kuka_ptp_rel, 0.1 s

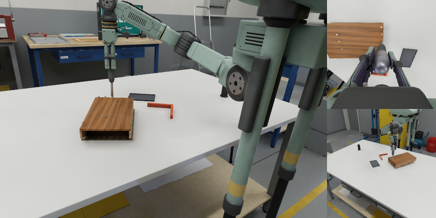R joints 11 96 -65 70 87 -115 -2, 780 223 228, 0 0 -100, 87 -49 0, 33. Torso joints 614. Base. Camera -174 598 460, 75 -53 -40, -56 -83 5

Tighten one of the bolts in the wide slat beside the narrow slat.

GRIP(14.9)
